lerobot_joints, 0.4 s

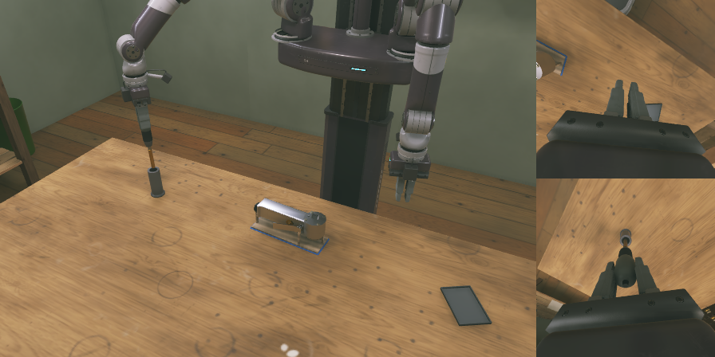R joints 35 53 25 56 0 46 2, 482 -481 272, 0 -1 -100, 59 80 0, 34. L joints 19 39 46 93 -4 2 4, 352 288 173, 0 0 -100, -32 95 0, 13. Torso joints 901. Base. Camera 1332 421 861, -72 -40 -56, -48 88 -1
{"right_j1.pos": 34.7, "right_j2.pos": 53.2, "right_j3.pos": 24.7, "right_j4.pos": 55.7, "right_j5.pos": -0.1, "right_j6.pos": 45.9, "right_j7.pos": 1.8, "right_grip.pos": 36, "left_j1.pos": 18.9, "left_j2.pos": 39.3, "left_j3.pos": 45.8, "left_j4.pos": 92.8, "left_j5.pos": -4.0, "left_j6.pos": 2.1, "left_j7.pos": 4.1, "left_grip.pos": 13, "t1.pos": 900.9, "forward.pos": 0.0, "left.pos": 0.0, "turn_left.pos": 0.0}

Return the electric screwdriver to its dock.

{"right_j1.pos": 34.7, "right_j2.pos": 58.4, "right_j3.pos": 24.8, "right_j4.pos": 53.0, "right_j5.pos": -0.1, "right_j6.pos": 43.4, "right_j7.pos": 1.7, "right_grip.pos": 0, "left_j1.pos": 18.9, "left_j2.pos": 39.3, "left_j3.pos": 45.7, "left_j4.pos": 92.8, "left_j5.pos": -3.9, "left_j6.pos": 2.0, "left_j7.pos": 4.0, "left_grip.pos": 13, "t1.pos": 900.9, "forward.pos": 0.0, "left.pos": 0.0, "turn_left.pos": 0.0}
